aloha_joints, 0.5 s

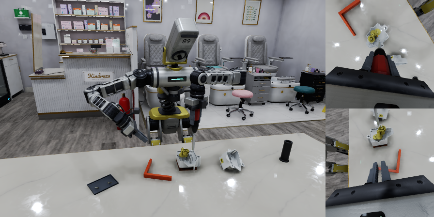R joints 58 67 -60 95 -61 73 -71, 440 -242 166, 1 70 -72, 100 -1 1, 10. L joints 99 11 -88 80 -81 95 100, 460 -1 250, 0 0 -100, -50 87 0, 33. Torso joints 386. Base. Camera 1327 -342 645, -92 19 -34, 20 98 1
[1.735, 0.198, -1.533, 1.404, -1.422, 1.663, 1.738, 0.30, 1.007, 1.166, -1.048, 1.655, -1.065, 1.277, -1.242, 0.09, 0.386, 0.000, 0.000, 0.000]

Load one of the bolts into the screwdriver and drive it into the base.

[1.691, 0.208, -1.561, 1.431, -1.459, 1.618, 1.748, 0.21, 1.007, 1.167, -1.048, 1.656, -1.065, 1.276, -1.242, 0.09, 0.386, 0.000, 0.000, 0.000]
